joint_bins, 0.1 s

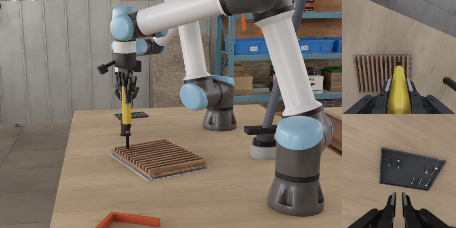R joints -51 13 116 112 85 -166, 444 -658 72, -12 28 -95, -92 -40 0, 12. L joints 36 19 85 105 90 57, 487 -51 225, 0 0 -100, 36 -93 0, 29. Camera 569 1569 539, -14 -96 -23, -99 15 0

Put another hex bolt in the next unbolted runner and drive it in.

128 128 128 128 128 128 37 128 128 128 128 128 128 58
